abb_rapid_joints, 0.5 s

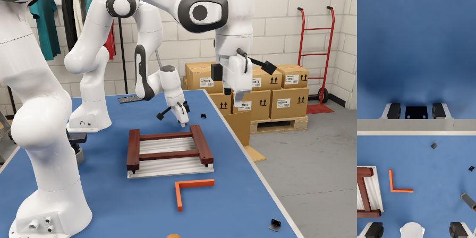R joints 1 -14 -5 129 -1 65 -3, 536 -391 364, 0 0 -100, 0 -100 0, 80. L joints 28 27 -22 151 -38 -9 58, 477 278 15, 20 4 -98, -18 98 0, 38. Camera 319 -1138 618, 9 92 -38, 99 -11 -3
T_ROB_R: MoveAbsJ [1.2,-13.5,-4.5,128.8,-1.2,64.7,-2.7], vmax, fine, tool0;
T_ROB_R: g_MoveTo 80.0;
T_ROB_L: MoveAbsJ [28.1,27.1,-21.9,150.9,-37.7,-9.4,57.8], vmax, fine, tool0;
T_ROB_L: g_MoveTo 38.0;

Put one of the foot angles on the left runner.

T_ROB_L: g_MoveTo 21.2;
